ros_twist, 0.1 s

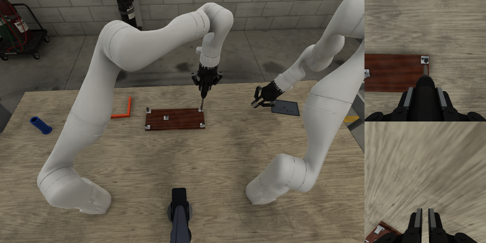R 479 -419 78, 0 46 -89, -78 -55 -29, 8. L 490 -140 208, 4 1 -100, 0 -100 -1, 28. Camera -90 -4 813, 55 -3 -84, -5 -100 0

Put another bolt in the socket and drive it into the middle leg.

right_twist: {linear: {x: 0.016, y: -0.100, z: 0.009}, angular: {x: -0.25, y: 0.38, z: -0.97}}
right_gripper: {position: 0.009}
left_twist: {linear: {x: 0.000, y: -0.001, z: 0.000}, angular: {x: 0.00, y: 0.00, z: 0.00}}
left_gripper: {position: 0.000}
